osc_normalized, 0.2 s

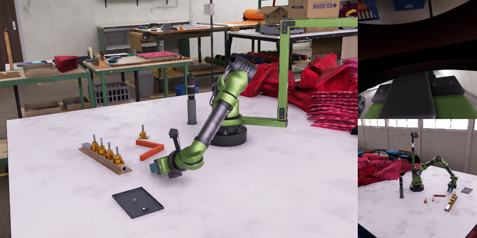R 361 -134 19, -50 -76 -42, 84 -55 0, 24. Camera 1451 399 540, -89 -36 -29, -37 93 -4

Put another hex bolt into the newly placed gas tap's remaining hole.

[0.002, -0.002, -0.001, 0.000, 0.000, -0.010, 0.48]
